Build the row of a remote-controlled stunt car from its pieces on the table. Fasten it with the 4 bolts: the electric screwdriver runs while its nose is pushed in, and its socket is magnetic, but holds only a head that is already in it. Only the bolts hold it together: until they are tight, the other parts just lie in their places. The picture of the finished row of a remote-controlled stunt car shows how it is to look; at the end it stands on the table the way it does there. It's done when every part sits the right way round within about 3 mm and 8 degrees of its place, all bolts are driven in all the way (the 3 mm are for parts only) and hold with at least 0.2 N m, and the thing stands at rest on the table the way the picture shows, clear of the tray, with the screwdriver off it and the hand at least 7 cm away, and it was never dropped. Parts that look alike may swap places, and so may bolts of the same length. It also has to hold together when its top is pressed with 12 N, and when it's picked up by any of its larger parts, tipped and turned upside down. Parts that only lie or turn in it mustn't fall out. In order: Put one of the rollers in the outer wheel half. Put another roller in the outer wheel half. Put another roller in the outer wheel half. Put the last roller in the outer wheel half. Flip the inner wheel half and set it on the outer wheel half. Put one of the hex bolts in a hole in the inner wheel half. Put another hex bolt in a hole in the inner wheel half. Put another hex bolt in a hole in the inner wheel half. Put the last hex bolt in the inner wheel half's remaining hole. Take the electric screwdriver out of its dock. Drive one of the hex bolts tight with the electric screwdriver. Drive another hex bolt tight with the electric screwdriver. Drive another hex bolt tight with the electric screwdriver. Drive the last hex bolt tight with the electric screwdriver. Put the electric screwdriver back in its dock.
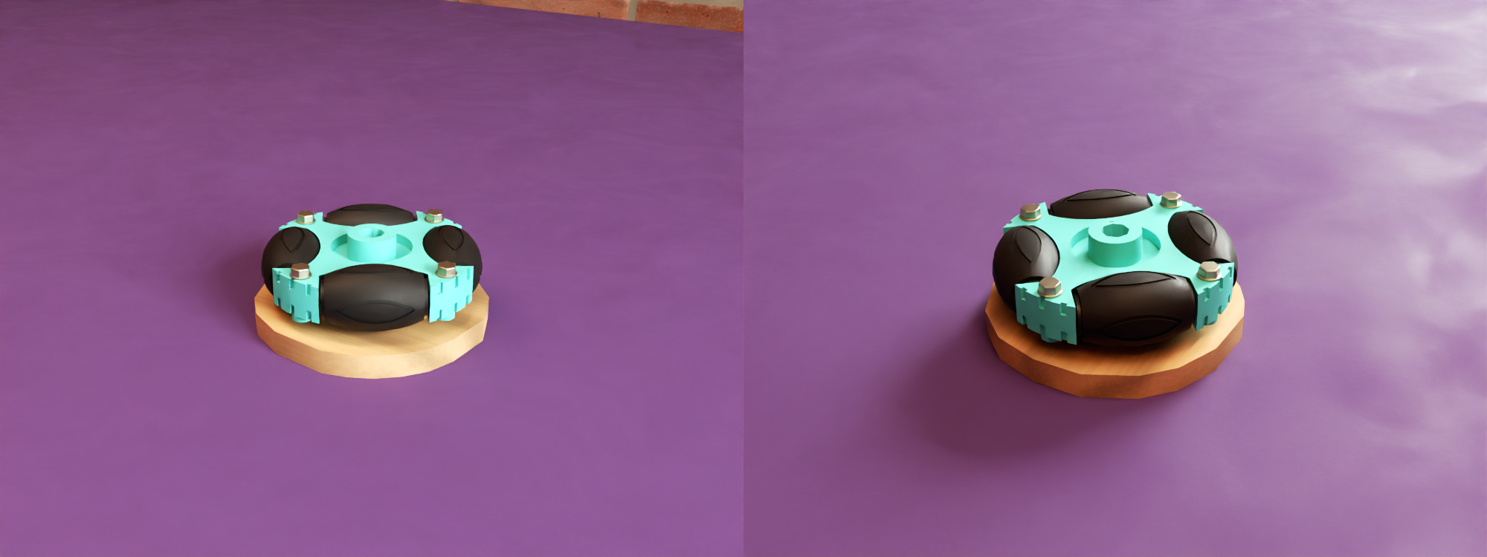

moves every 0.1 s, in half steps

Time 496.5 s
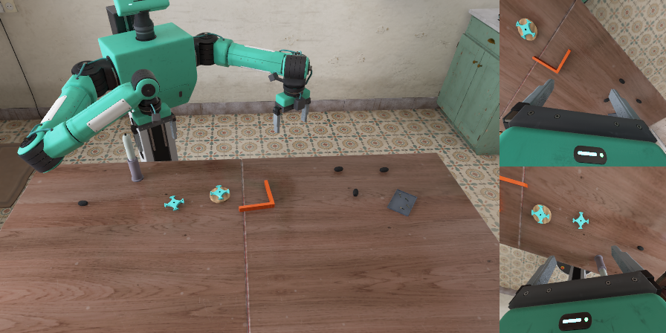C541 R421682489500600500417500444110e342667460 L533679509500600500583500556110e543663593

R499498502 L499498502
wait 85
R497490501 L497490501
R497476501e500480500 L497476501e497478496
R499460502e500460500 L498458504e499460497
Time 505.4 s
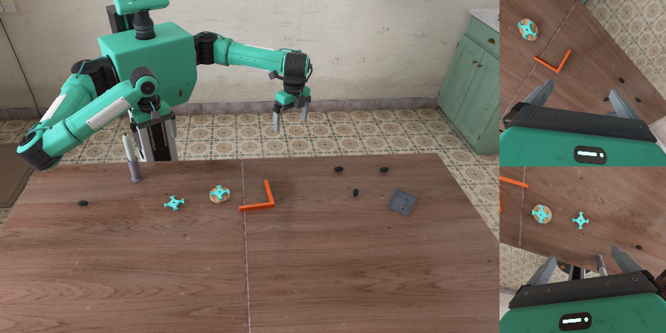C541 R421679488500600500417500444110e342665460 L533676509500600501583500556110e543661593

R498446504e500448500 L498446504e498446499
R498442504e500444500 L498442504e499442497
R499438502e502442501 L499438502e497440496
R500440500e502444501 L499440502e497442496
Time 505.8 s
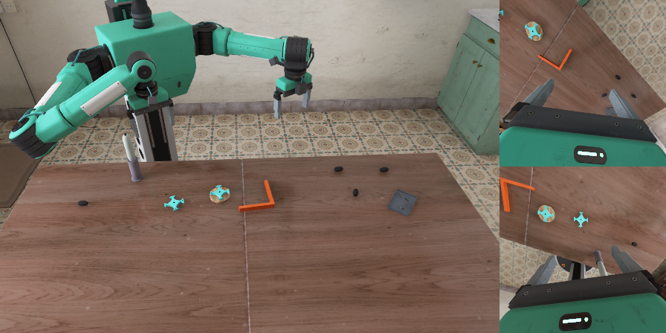C541 R421667488500600500417500444110e342653460 L533664509500600500583500556110e544649594

R499450502e502454501 L497450501e497452496
R498466504 L497466501
R498484504 L499482502
L499494502
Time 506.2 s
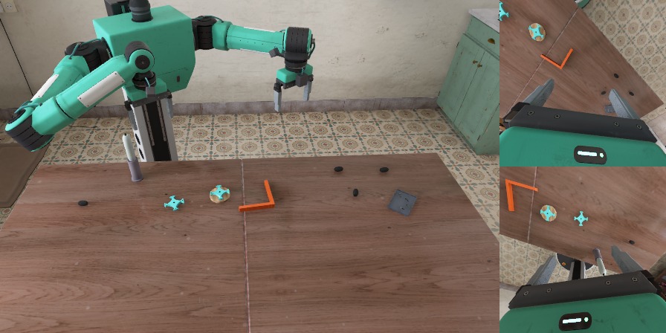C541 R421661489500600500417500444110e342646460 L533658509500600500583500556110e543642593

R500496500
hold
hold
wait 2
B501503498
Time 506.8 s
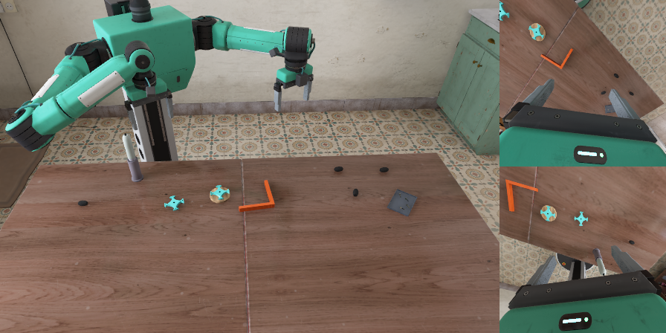C541 R421661489500600500417500444110e342646460 L533658509500600500583500556110e543642593

B503509493
B506518485
B509527478
B512536472
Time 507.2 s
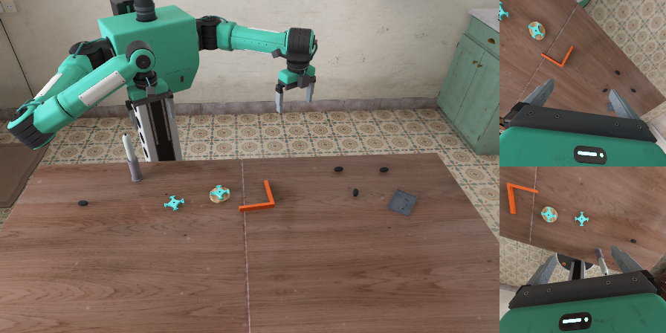C541 R422661489500600500415500447110e343646464 L535658506500600501585500553110e549642589

B514544466
B516549461
B519555456
B521560452
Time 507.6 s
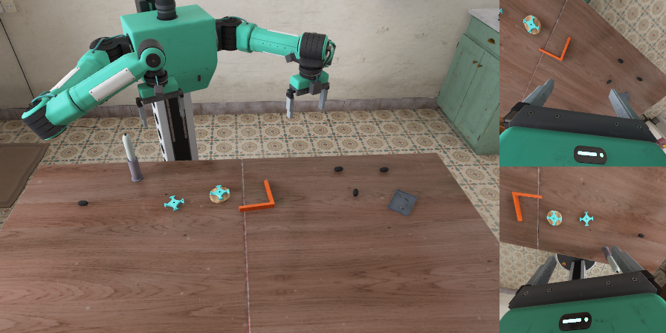C541 R430661492500600500410500457110e348646475 L544658496500600500590500543110e567642577

B523564449
B524566447
B525568446
B524568446
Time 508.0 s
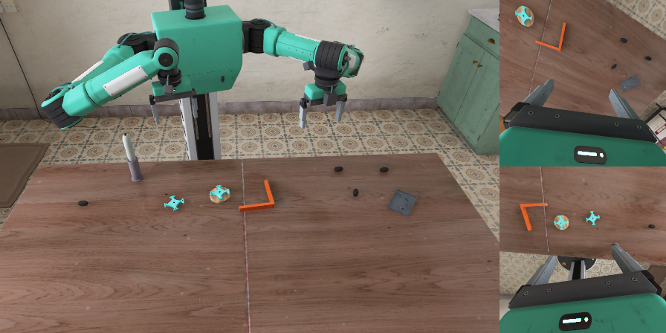C541 R439661493500600500405500469110e357646489 L552658481500600501595500530110e588642556

B524568446
B523566447
R498498502 B522562450
B520558454
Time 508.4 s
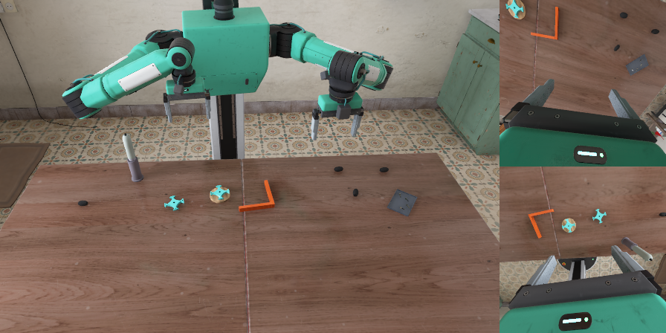C541 R450661493500600500401500486110e367646502 L560658462500600501599500513110e606642533

B518552459
B516545464
B513539469
B510530476
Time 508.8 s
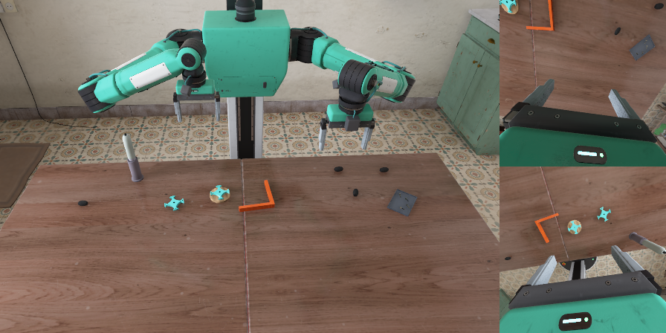C541 R458661492500600500400500497110e375646510 L563658449500600501600500503110e617642515

B507523482
B504513489
hold
hold
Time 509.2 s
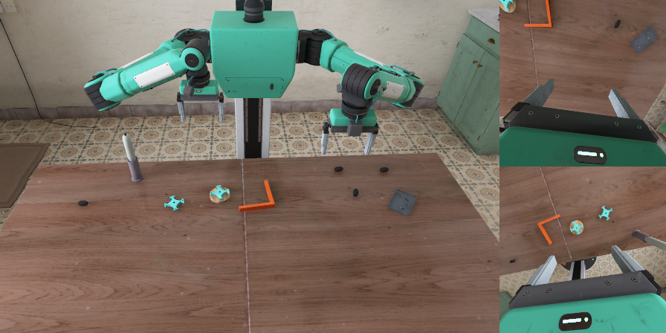C541 R460661491500600500400500501110e378646513 L564658445500600501600500499110e619642508

hold
hold
hold
hold
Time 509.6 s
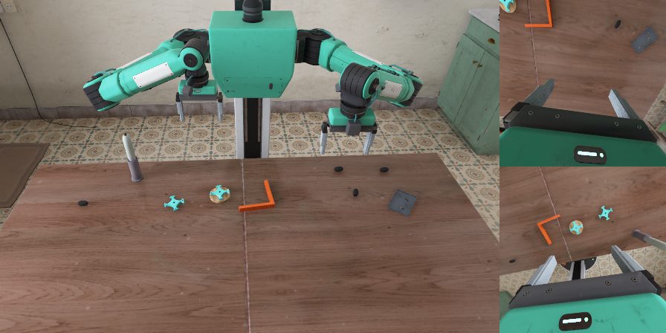C541 R459661491500600500400500501110e378646513 L563658445500600501600500499110e619642509

hold
hold
hold
hold
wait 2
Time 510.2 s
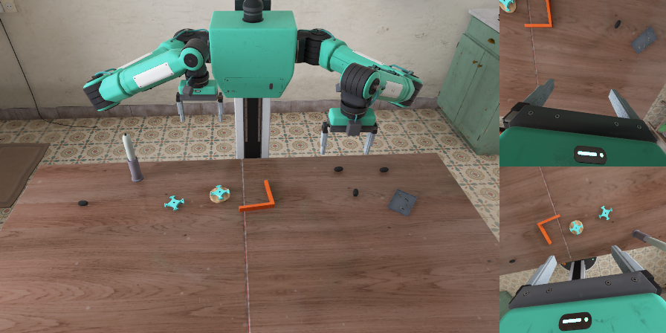C541 R459661491500600500400500501110e378646512 L563658445500600501600500499110e619642509

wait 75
L500498504500500500460
L504504514500506500460e509496505
L509510527500512500460e524490517
Re502502500 L515520547500520500460e544486533
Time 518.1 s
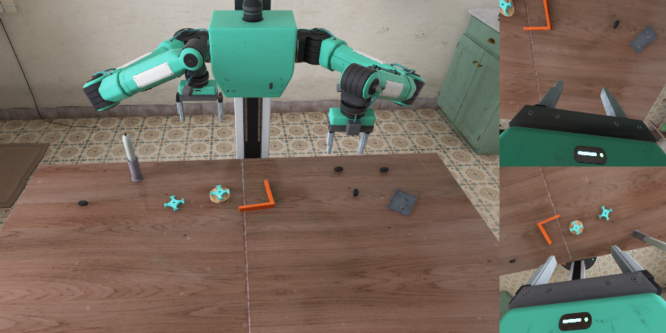C541 R459661491500600500400500501110e378646513 L564659447500600501600500496076e622641511

L517530566500528500469e557482546
L521540578500534500500e565480557
Re502504498 L523544584500536500500e565480563
L528548587500536502500
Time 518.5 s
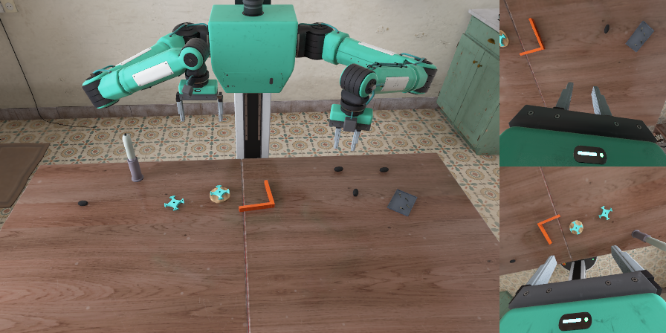C541 R459661491500600500400500501110e378645513 L568667463501600500596499472038e636636522

L530548585502534502500
L528544585502534500500
L524550588500534500500
L522552586500534500500
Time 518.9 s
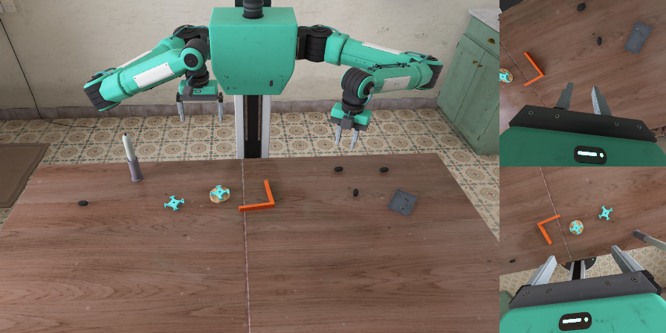C541 R459661491500600500400500501110e378646513 L574678480500600500586500449038e647641536

L526552586502534500500
L523556582502532500500
L521562580500532500500
L521564576500532500500
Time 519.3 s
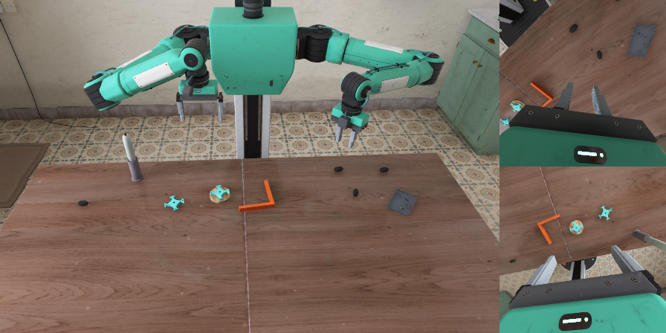C541 R459661491500600500400500501110e378646513 L579690497500600500572500430038e655645551

L523564578502534500500
L523566578502534500500e526514570
Re502502498 L522568574500534500500
L519574566500536500500
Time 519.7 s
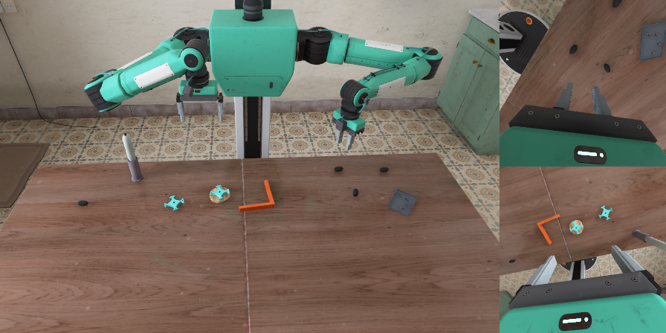C541 R459661492500600500400500501110e379647512 L584705513500600500553500415038e660647566

L517580563500536500500
L512588557500536500500
L511586545500538500500
L510588537500538500500
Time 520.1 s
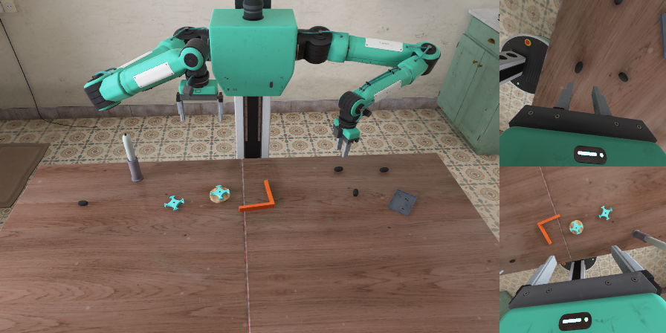C541 R459661492500600500400500501110e378646513 L587723524500600500528500404038e662647576

L507586529500536500500
L504576522500530500500
L503562510500522500500
L500538504500512500500
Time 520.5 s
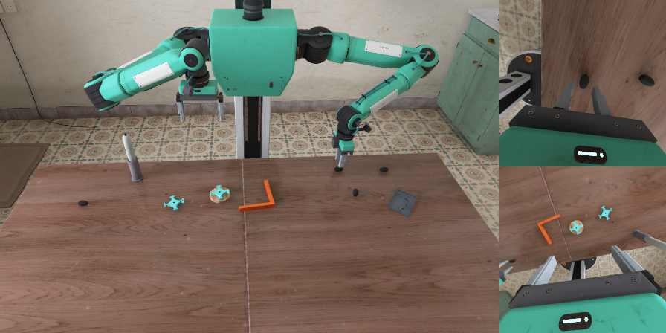C541 R459661491500600500400500501110e378646513 L589739528500600501506501400038e662651575

L500514502
hold
hold
hold
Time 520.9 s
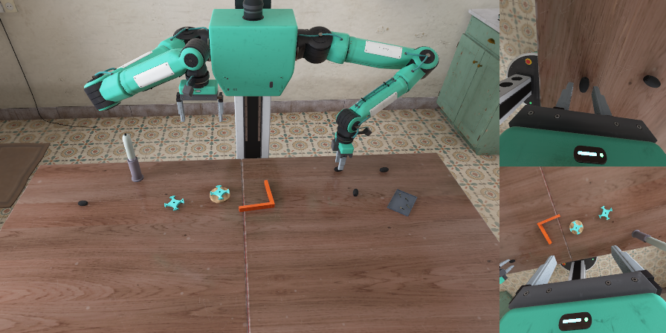C541 R459661491500600500400500501110e378646513 L589741528500600501504501400038e661651575

hold
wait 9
L498504498
L498510496498498500500
L500514496
